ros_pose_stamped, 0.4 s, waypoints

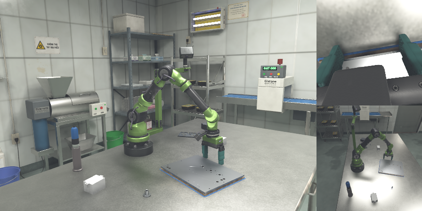R 410 120 779, 3 3 -100, 97 -25 2, 94. Camera 948 -901 1259, -65 74 -18, 75 66 -2
pose: {position: {x: 0.4099, y: 0.1203, z: 0.7792}, orientation: {x: -0.791, y: -0.611, z: -0.020, w: 0.004}}
gripper: {position: 0.0940}

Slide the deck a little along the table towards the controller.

pose: {position: {x: 0.4038, y: 0.1079, z: 0.7774}, orientation: {x: -0.804, y: -0.594, z: -0.003, w: -0.004}}
